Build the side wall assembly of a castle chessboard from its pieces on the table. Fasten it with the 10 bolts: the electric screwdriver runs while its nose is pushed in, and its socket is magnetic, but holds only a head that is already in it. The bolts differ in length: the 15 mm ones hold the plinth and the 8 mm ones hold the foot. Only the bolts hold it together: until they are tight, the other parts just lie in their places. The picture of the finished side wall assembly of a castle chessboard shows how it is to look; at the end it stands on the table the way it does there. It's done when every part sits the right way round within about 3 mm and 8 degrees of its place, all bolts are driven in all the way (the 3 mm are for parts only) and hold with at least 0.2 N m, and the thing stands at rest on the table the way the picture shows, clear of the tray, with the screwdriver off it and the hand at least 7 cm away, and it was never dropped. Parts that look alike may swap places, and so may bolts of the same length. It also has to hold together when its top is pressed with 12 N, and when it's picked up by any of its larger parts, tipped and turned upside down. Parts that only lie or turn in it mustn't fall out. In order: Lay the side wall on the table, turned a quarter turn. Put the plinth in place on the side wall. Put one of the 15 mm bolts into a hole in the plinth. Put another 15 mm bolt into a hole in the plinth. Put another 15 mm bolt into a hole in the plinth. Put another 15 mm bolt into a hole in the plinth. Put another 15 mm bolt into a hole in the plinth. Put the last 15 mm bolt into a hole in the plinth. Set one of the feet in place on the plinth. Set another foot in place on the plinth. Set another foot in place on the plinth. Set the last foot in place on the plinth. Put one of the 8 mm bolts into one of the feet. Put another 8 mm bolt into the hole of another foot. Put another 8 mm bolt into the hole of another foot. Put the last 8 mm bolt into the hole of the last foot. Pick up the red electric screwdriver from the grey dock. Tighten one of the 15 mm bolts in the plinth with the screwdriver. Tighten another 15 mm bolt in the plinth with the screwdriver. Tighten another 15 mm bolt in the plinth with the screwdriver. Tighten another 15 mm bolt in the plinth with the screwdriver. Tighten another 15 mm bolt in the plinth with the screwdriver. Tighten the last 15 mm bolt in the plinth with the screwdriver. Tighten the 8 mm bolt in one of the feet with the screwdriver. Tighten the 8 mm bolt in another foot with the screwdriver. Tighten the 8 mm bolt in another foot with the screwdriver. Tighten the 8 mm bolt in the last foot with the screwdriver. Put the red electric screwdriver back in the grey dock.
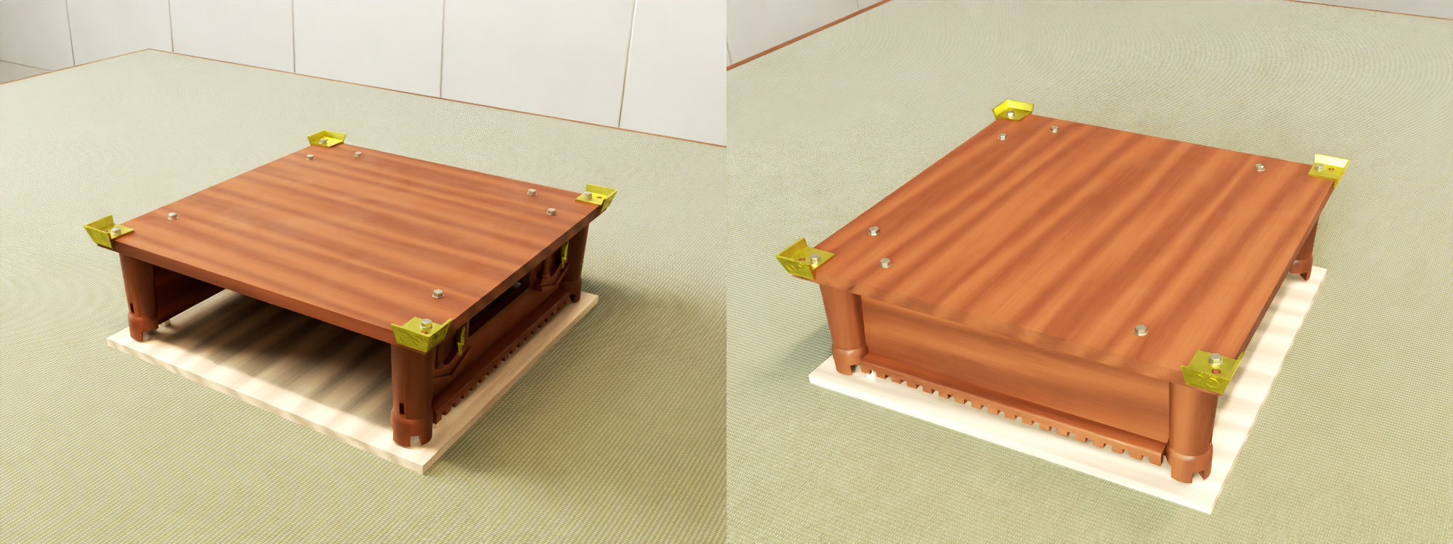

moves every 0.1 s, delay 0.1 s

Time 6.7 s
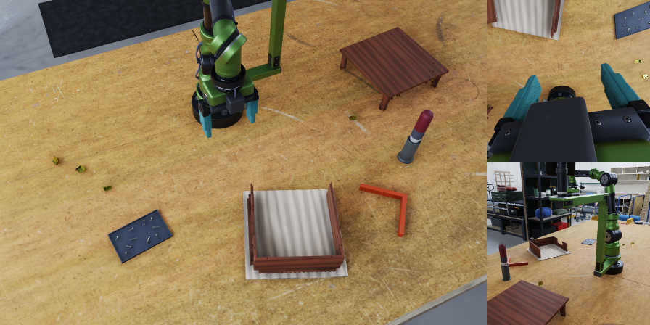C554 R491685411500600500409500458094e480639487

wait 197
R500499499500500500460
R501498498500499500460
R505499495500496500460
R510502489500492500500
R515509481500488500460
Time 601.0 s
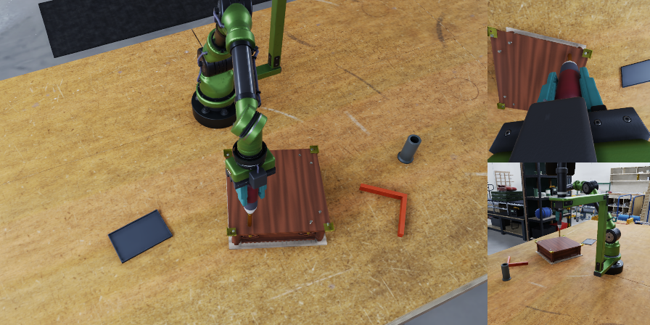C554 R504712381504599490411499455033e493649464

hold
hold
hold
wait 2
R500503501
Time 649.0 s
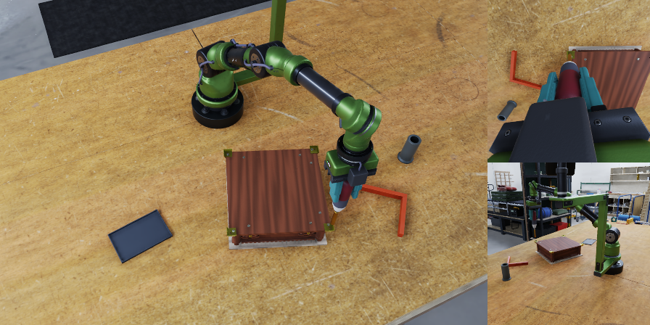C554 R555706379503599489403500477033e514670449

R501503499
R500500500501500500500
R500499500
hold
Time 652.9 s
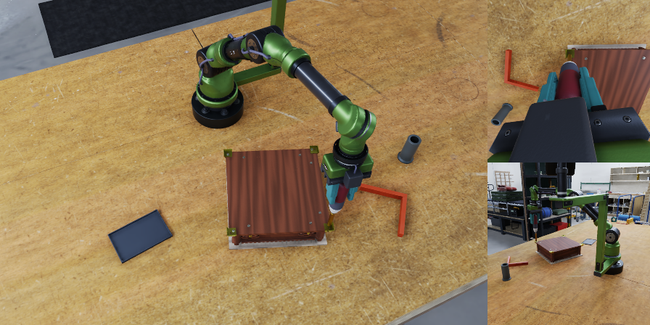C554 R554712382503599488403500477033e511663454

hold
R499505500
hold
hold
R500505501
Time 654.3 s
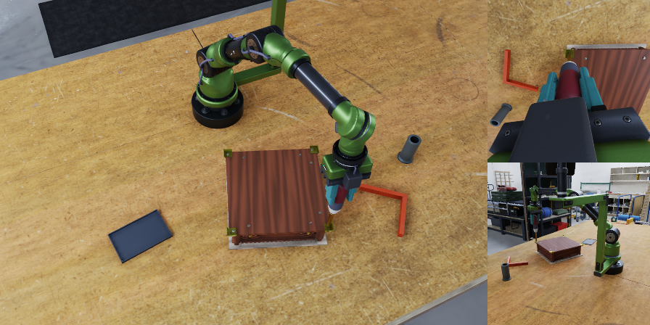C554 R554713382502599489403500477033e511663454

R500504500
hold
R500505501
hold
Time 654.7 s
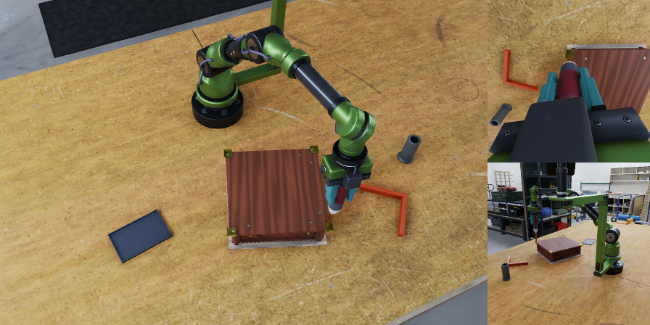C554 R554713382502599489403500477033e511663454

hold
hold
R500504500
hold
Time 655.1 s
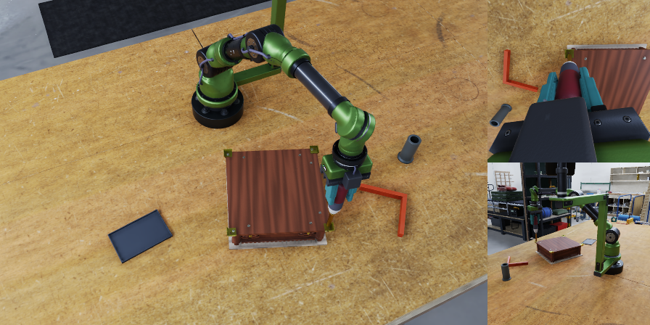C554 R554714382502599488403500477033e511663454

R500505500
hold
hold
hold
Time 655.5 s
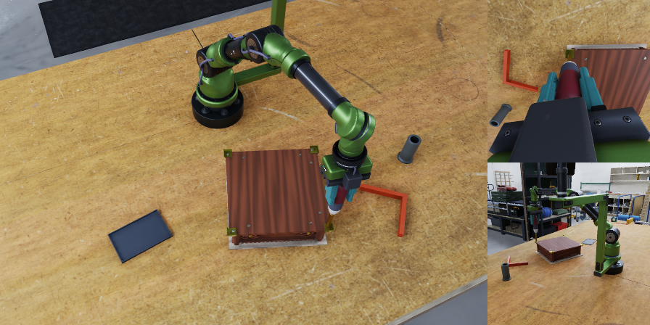C554 R554714382502599489403500477033e511663454

hold
R500505500
hold
hold
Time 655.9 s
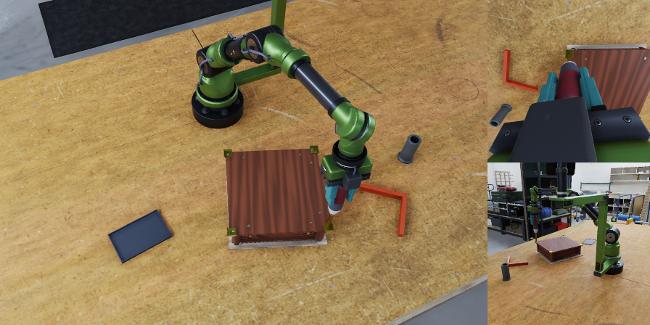C554 R554714382502599489403500477033e511663454

hold
hold
hold
hold
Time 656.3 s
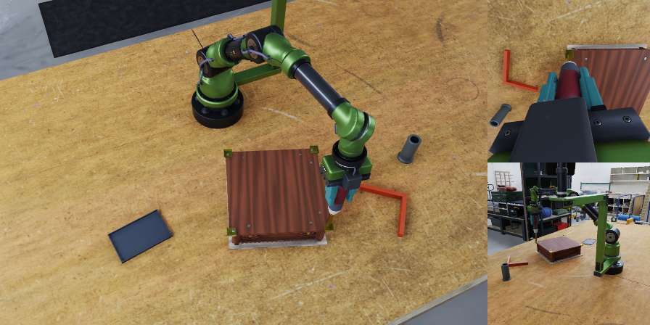C554 R554714382502599489403500477033e511663454

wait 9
R500503500
R499502500
R496502499501500496500
R491501498501500493500
R487502498501500489500
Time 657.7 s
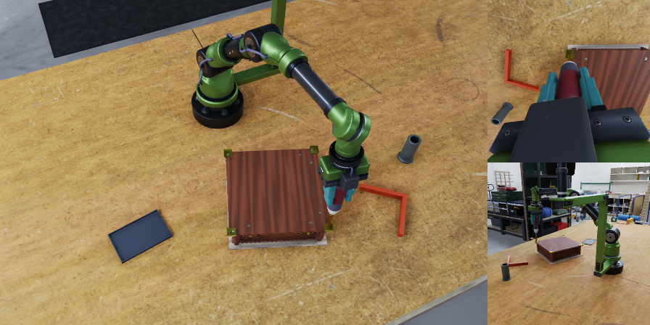C554 R553714381506599490403504476033e510662454

R484504498501500486500
R482504498501500485500
R482505499501501485500
R483505499501501486500
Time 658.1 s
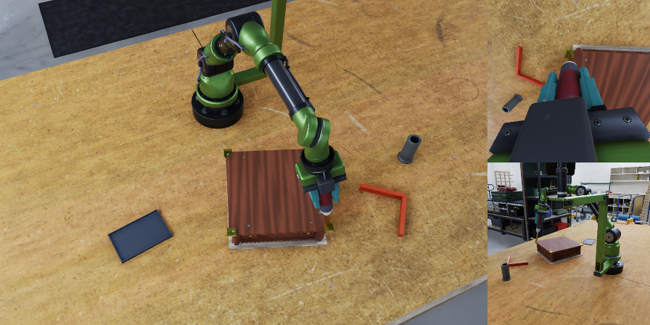C554 R546715381527596492406525477033e499656456

R485503499501500487500
R489498499500500491500
R493492499
R489487498500501502500
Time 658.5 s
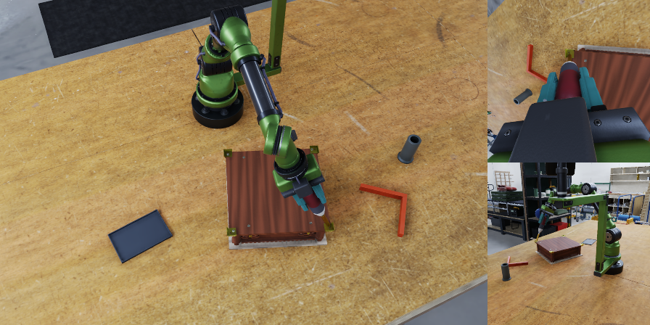C554 R540715380543590492411540477033e491652457

R481487496500503506500
R468490494500505511500
R456492492500506515500
R448492491500508517500
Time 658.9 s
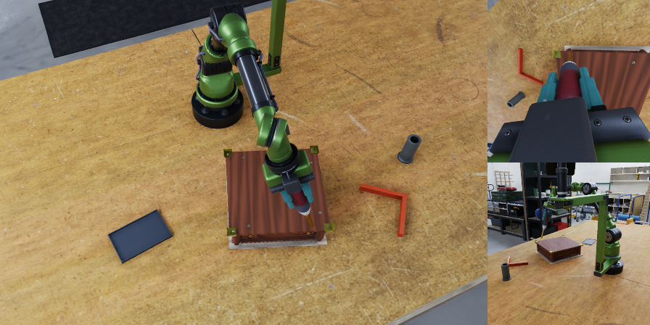C554 R529711378531595490406529482033e490652458

R445491491500510517500
R446489492501512515500
R448487493502513512500
R457490495501513509500
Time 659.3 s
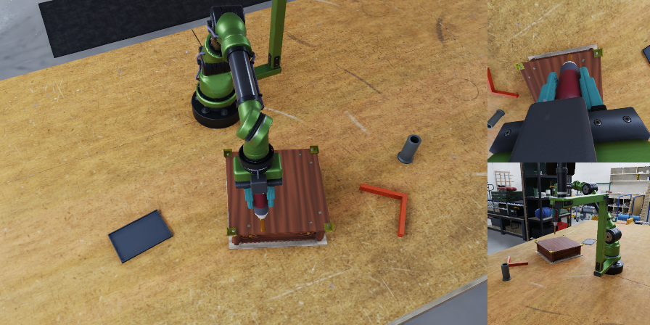C554 R507707374507599488400506497033e490652458

R468496496501511505500
R482501497500507502500
R491506499500504501500
R498507500
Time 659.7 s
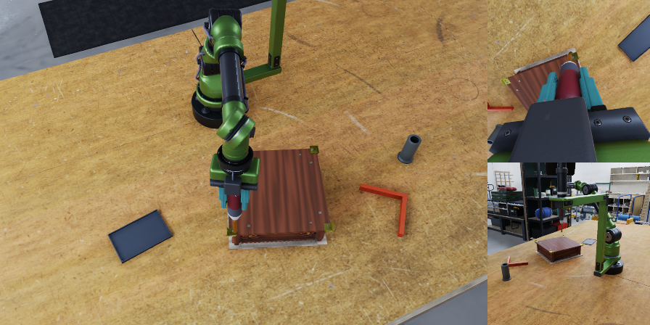C554 R495706372498599489401500511033e488653456

R499505500
hold
R500500500
hold
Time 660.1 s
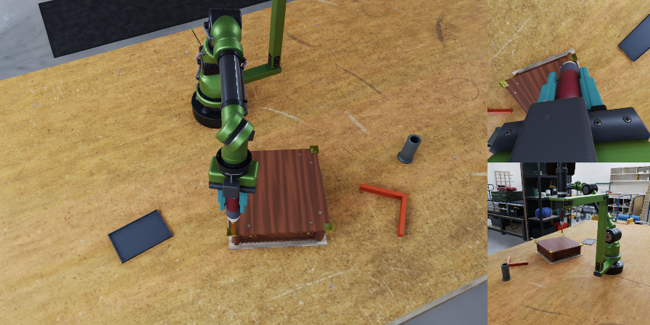C554 R494708372498599489401499512033e488652456

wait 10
R500500502
R500501504
R500503506
R500504507
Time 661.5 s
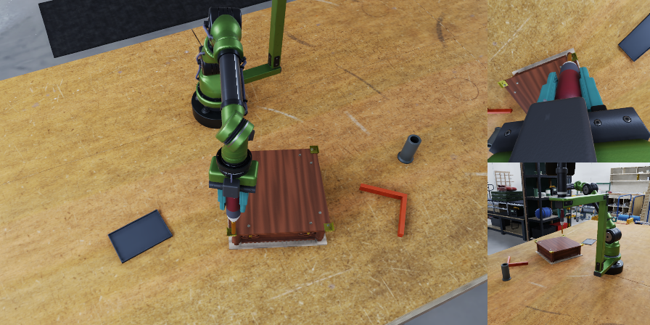C554 R494708373498599489401499512033e488652457

R499504506
R499503504
R500503502
R501503501
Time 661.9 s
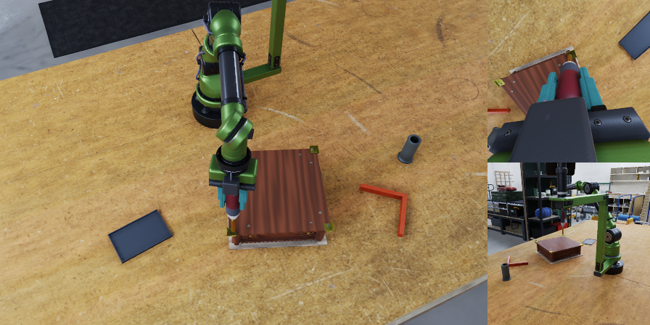C554 R494710376498599489401499512033e488650459

R501503501
R500502501
R501502501
hold
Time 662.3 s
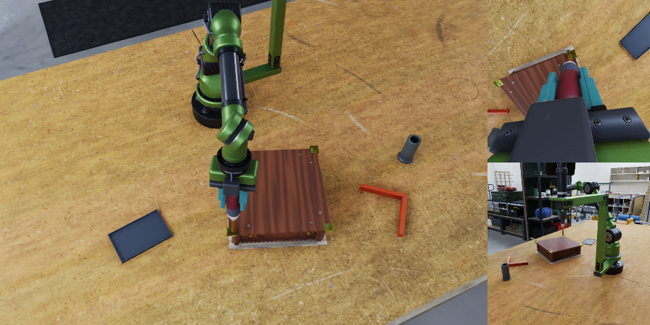C554 R494712376498599489401499512033e488650460

R501502500
R500502500
hold
R501502501
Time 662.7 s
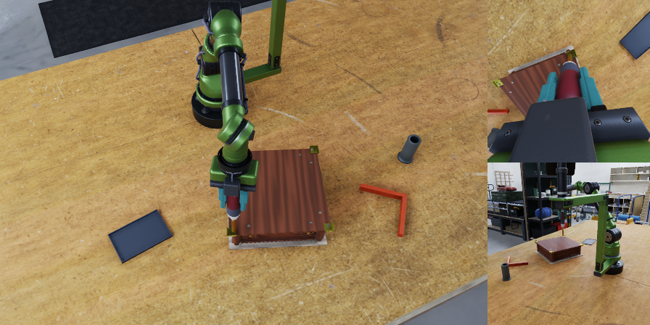C554 R494712376498599489401499512033e488650460

hold
hold
R500502500
hold
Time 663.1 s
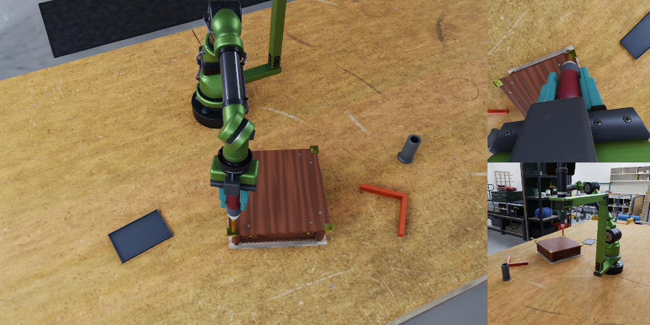C554 R494712376497599489401499512033e488650460

hold
R501503500
hold
R501503500
R501504500
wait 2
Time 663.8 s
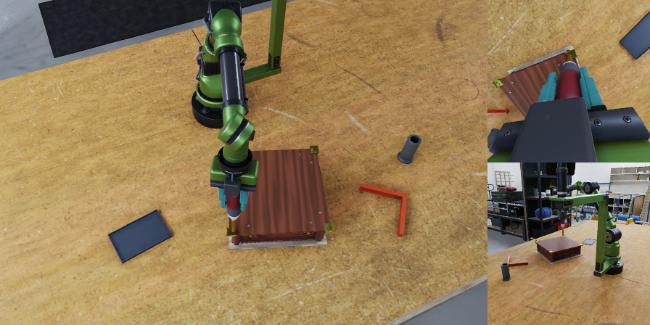C554 R494712376497599489401499512033e488650460

R501504500
R501504500
hold
R500504500
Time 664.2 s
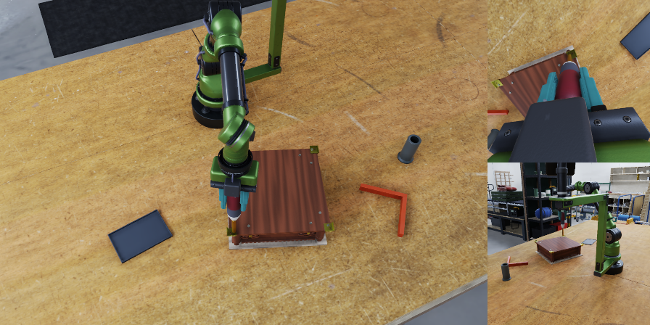C554 R494713376498599489401499512033e488650460

hold
hold
R501504500
hold
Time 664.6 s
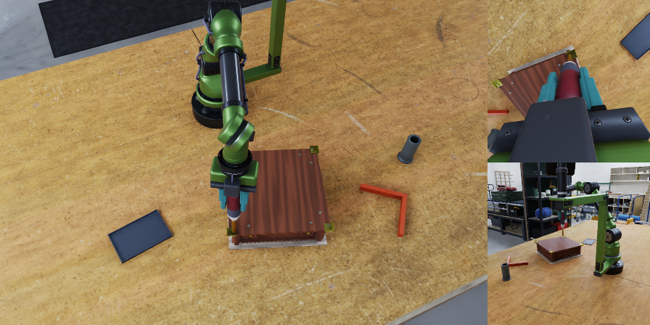C554 R494713376498599489401499512033e488650460

hold
R500504500
hold
R500505500
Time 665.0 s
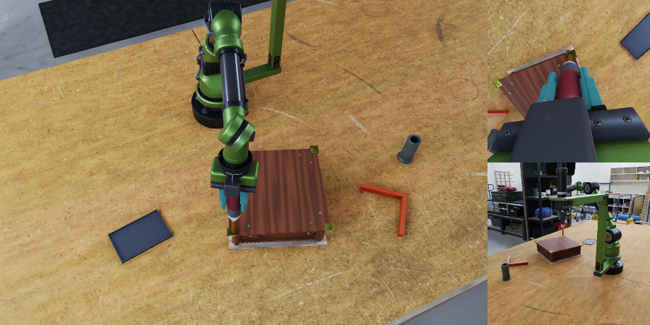C554 R494713376498599489401499512033e488650460

hold
hold
hold
hold
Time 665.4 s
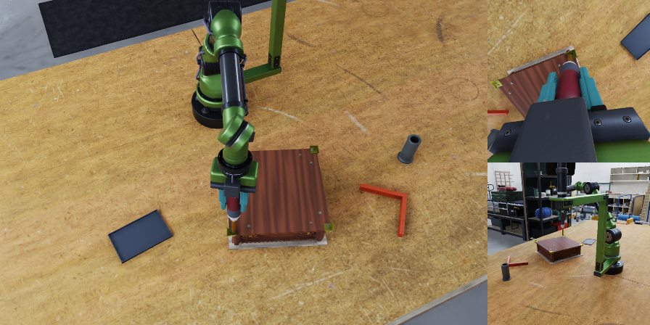C554 R494714376498599489401499512033e488650460

hold
hold
hold
hold
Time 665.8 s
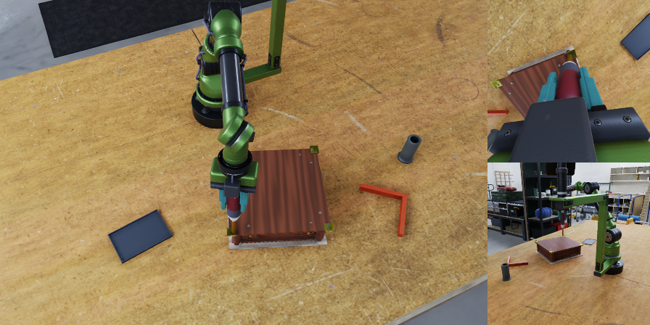C554 R494714376498599489401499512033e488650460

R501504501
hold
R501504500
R500504500
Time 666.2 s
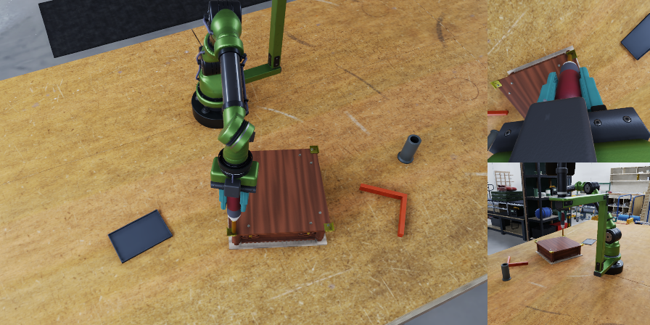C554 R494714376497599489401499512033e488650460

hold
hold
R501505500
hold
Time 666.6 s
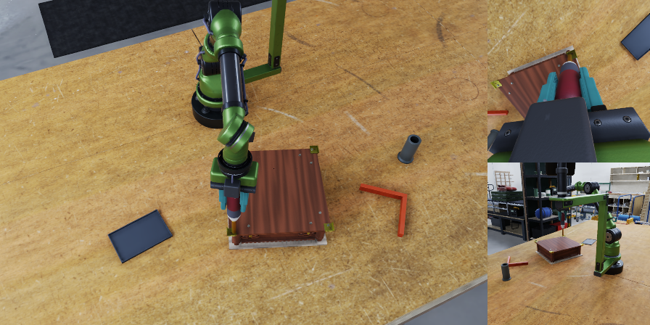C554 R494714376498599489401499512033e488650460

hold
hold
hold
hold
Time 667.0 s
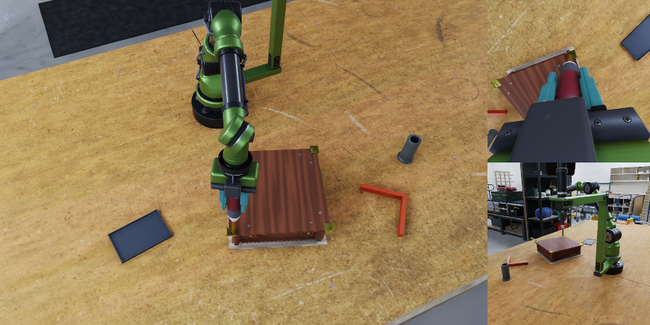C554 R494714376498599489401499511033e488650460

hold
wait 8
R500503501
R500502501499500499500
R500501504497500499500
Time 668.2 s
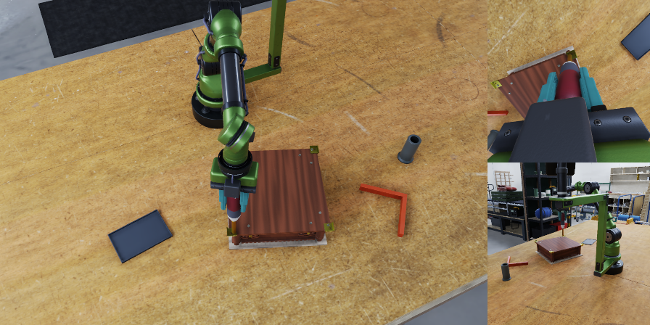C554 R494714376498599488401499512033e488650460

R500501508493500499500
R500502512489500499500
R500502515487500499500
R499503516485501498500
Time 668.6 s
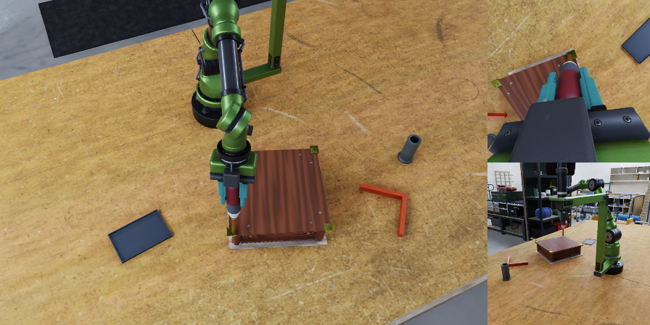C554 R494714380499597477401501511033e486645468

R498503518484501498500
R499503517485500498500
R499503515486500499500
R500499511490500499500
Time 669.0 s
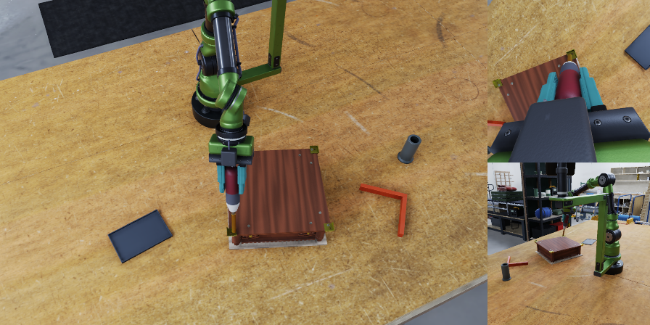C554 R493715388501589455401507511033e482640485

R500493507494500499500
R499486508499501499500
R497484513503503499500
R495485524508507498500
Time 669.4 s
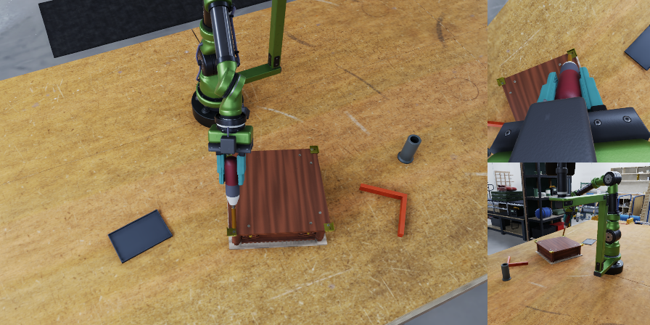C554 R493712392502586450401509512033e479638493

R493486536512512497500
R492487545515515497500
R492489551516517497500
R491491553515518498500
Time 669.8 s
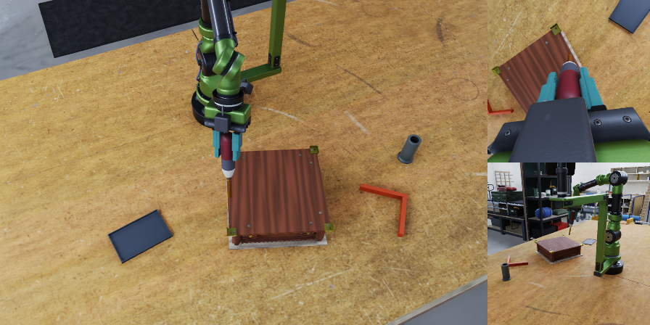C554 R490706409498594467405508531033e477638501

R491493552515517499500
R494497544513515499500
R496502533509512500500
R498506521506508500500
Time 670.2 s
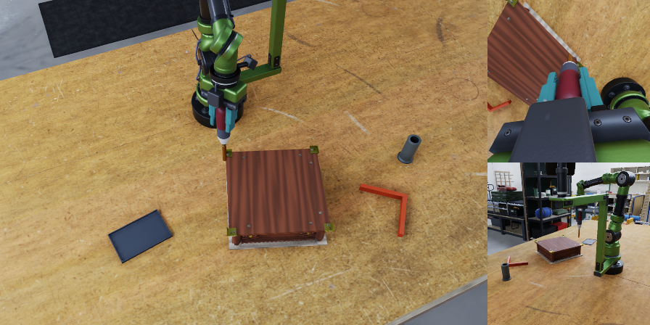C554 R486704429494599487415502553033e474639511

R500508510
R501506503
R500504501
R500502501
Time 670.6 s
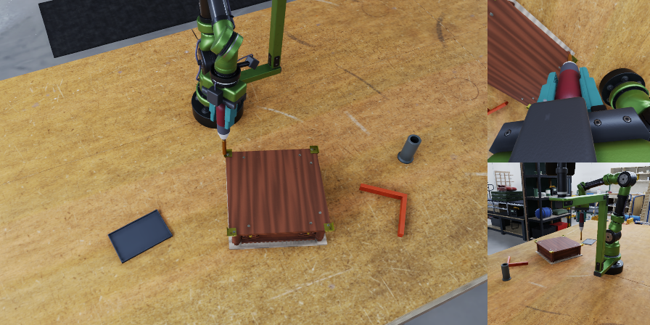C554 R486707433493599491418500557033e473639513

R500501500500501500500
R500499500
hold
hold
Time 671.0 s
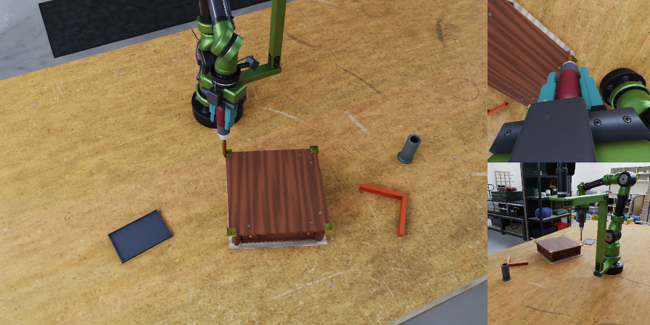C554 R486708433493599491419500558033e473639513

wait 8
R501500501
R502501502
R503503504
R504504505
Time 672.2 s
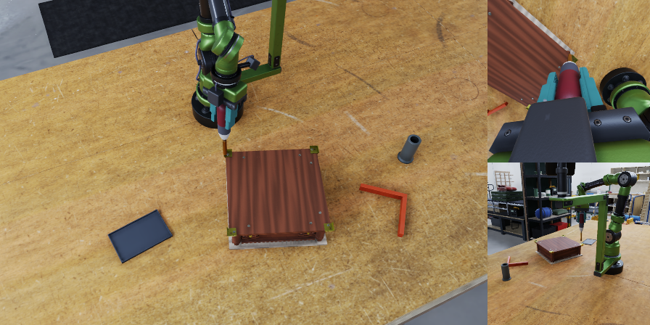C554 R487708433493599491419500558033e473639514

R505504505
R505503505
R503503504
R501503502
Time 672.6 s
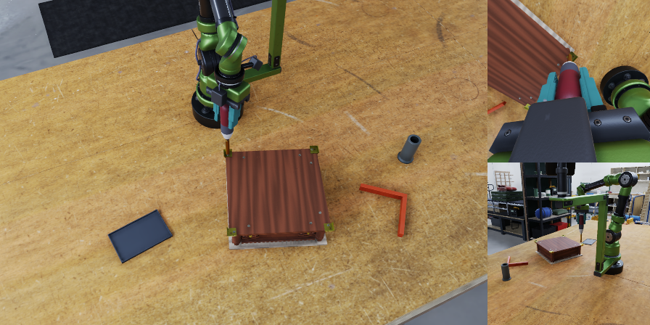C554 R488710436493599491419500558033e473639515

R501503500
R501502500
R500502501
R500501501
